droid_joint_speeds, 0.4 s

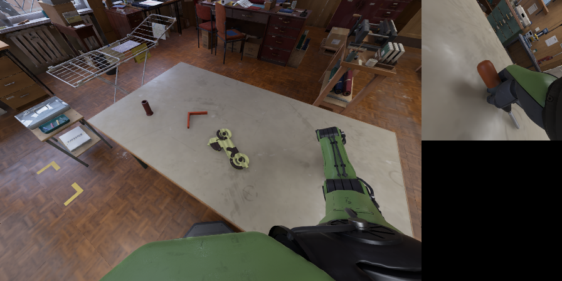R joints 24 43 52 -95 79, 373 -621 776, -26 9 -96, -34 -94 0, 4, tips 15 44 123, 24 64 123, 6 62 123, -10 44 56. Torso joints 689. Base. Head -5 54. Camera 123 -7 1435, 59 -5 -81, -9 -100 0

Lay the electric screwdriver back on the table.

[-0.01, 0.00, 0.01, 0.00, 0.00, 0.93, 0.000, -0.008, 0.002, 0.000, 0.007, 0.002, 0.000, 0.005, 0.002, 0.000, 0.003, 0.001, 0.000, 0.000, 0.000, 0.000, 0.00, 0.00]
